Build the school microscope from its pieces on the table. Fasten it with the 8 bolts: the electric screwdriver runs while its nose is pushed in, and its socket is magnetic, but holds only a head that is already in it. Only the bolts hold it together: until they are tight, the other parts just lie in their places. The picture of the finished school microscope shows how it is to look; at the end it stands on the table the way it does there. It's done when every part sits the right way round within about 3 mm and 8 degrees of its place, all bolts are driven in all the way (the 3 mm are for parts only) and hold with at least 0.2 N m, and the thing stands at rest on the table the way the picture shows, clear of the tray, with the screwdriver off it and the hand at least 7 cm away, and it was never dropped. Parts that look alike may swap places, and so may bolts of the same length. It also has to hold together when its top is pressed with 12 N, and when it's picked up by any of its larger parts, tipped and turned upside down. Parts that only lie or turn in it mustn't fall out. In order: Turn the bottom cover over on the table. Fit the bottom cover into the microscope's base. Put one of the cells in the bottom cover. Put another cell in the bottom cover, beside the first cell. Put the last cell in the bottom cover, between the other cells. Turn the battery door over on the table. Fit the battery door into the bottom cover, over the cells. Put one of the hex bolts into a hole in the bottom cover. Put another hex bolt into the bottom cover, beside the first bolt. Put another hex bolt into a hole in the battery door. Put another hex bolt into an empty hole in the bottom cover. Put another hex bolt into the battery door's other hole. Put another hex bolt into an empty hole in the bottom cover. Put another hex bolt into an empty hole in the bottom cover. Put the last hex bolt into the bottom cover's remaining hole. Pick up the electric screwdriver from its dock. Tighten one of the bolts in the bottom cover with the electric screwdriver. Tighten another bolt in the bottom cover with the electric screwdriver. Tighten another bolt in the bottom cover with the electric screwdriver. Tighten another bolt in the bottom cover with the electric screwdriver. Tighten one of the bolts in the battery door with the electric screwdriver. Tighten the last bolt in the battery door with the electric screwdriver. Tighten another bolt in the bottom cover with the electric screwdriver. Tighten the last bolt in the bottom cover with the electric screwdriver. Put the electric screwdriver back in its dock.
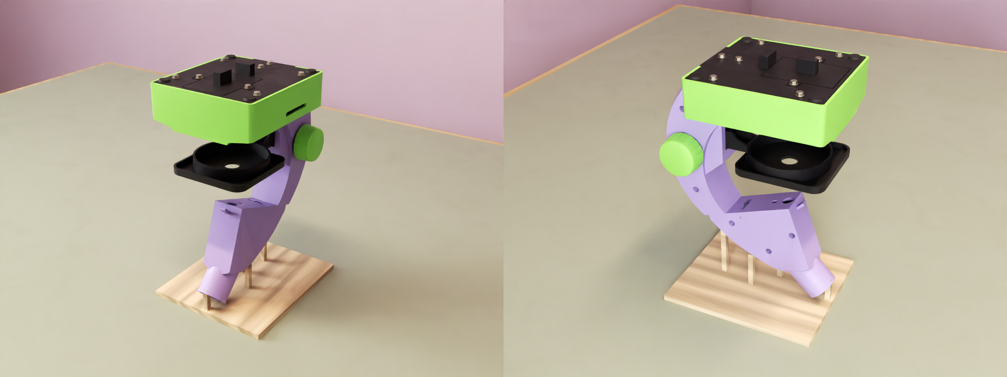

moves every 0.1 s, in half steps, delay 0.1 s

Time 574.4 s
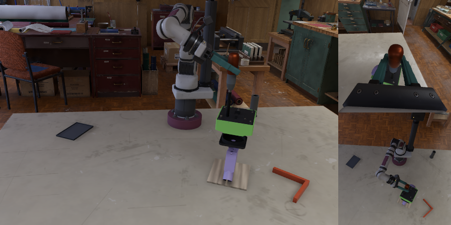C524 R558566489587547489488498401035

hold
hold
hold
hold
hold
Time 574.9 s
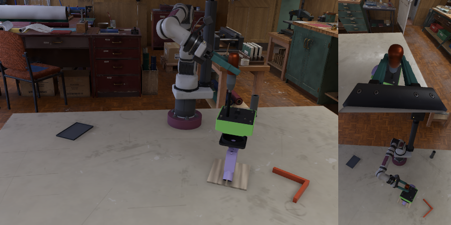C524 R558566489587547489488498401035

hold
hold
hold
hold
hold
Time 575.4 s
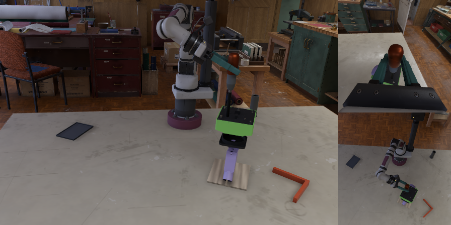C524 R558566489587547489488498401035

hold
hold
hold
R502486499
R502440499
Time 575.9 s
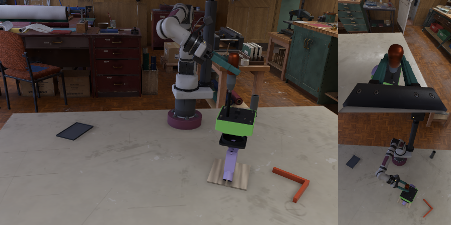C524 R558566489587547489488498401035

R502422499
R500446500
hold
hold
hold
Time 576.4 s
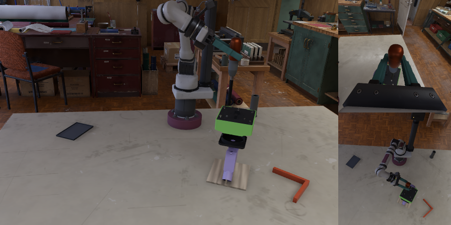C524 R558555489587548489488499401035

hold
hold
hold
hold
hold
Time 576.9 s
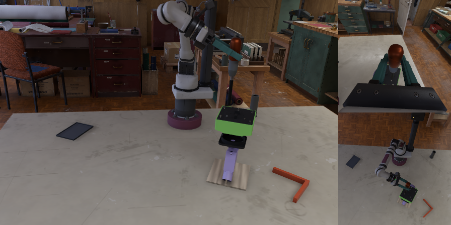C524 R558555489587548489488499401035

hold
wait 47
R497504499
R494510496
R489516494
R486520493
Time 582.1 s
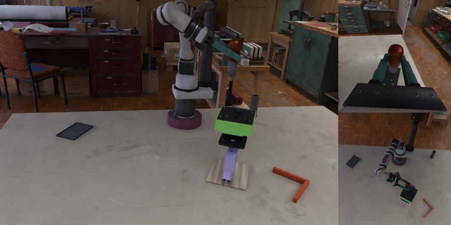C524 R558556488587547489488499401035

R488520492
R490516493
hold
R497502499
hold
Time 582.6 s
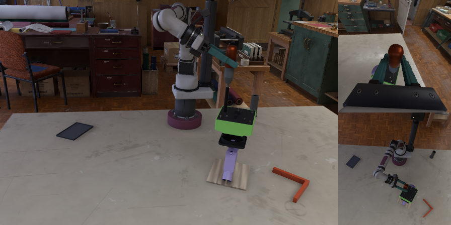C524 R555560487587547489488499401035

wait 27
R498500501
R495504502
R492506501
R492506501
R492508501
R492508501
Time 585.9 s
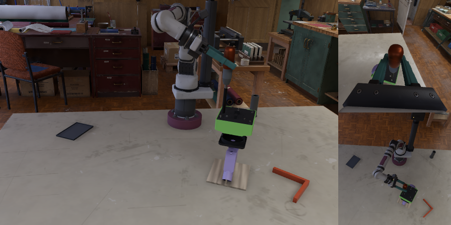C524 R554561487587547489488499401035

R494510501
R496510502
R498510501
R498510501
R500512500
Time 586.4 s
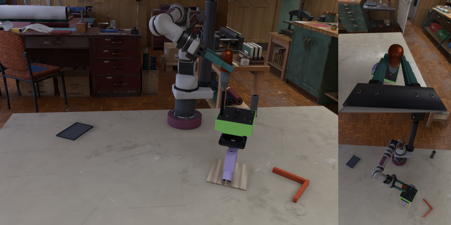C524 R552564487587547489488499401035

R500512500
hold
R500510500
hold
hold
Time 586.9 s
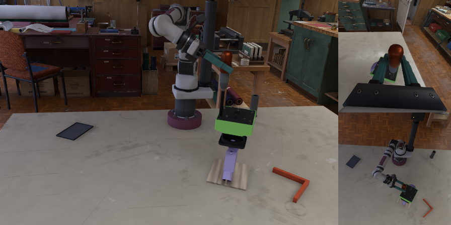C524 R552565487587548488488497401035

R504510498
hold
hold
hold
hold
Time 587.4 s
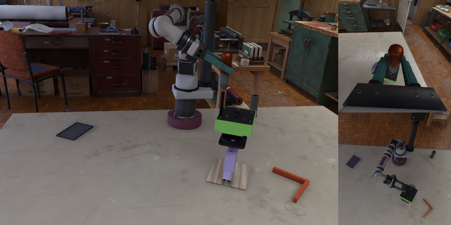C524 R552565488587548489488499401035

hold
R500508500
hold
hold
hold
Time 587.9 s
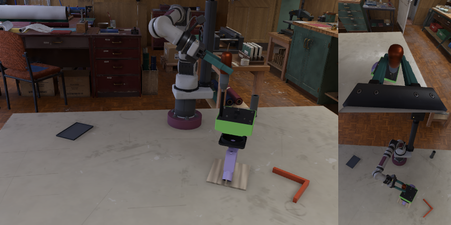C524 R552565488587547489488498401035

R502508499
hold
hold
hold
hold
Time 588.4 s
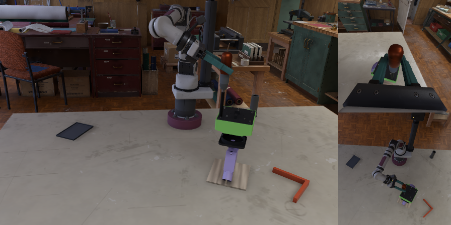C524 R552565488587548489488498401035

hold
hold
hold
R499508498
hold
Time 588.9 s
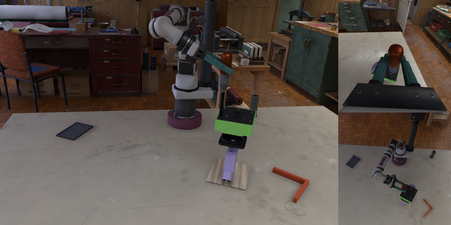C524 R552565488587548489488498401035

hold
R502506499
R502508499
hold
hold
